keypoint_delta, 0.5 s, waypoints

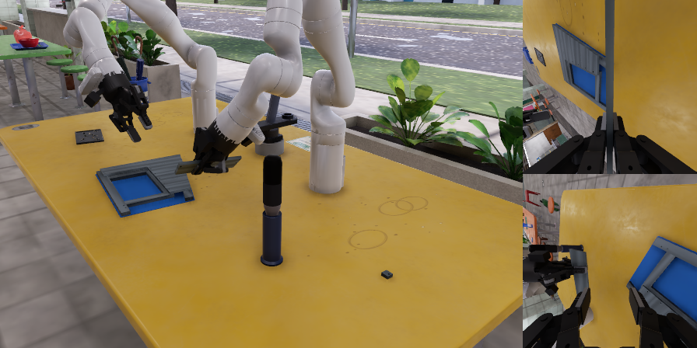R -304 330 1072, 52 73 -44, -63 68 39, 54. L -148 391 973, -57 74 36, 46 64 -62, 5. Camera 536, 0 39 92, 100 0 0

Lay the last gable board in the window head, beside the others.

R500500500 L407498521474469520478470505
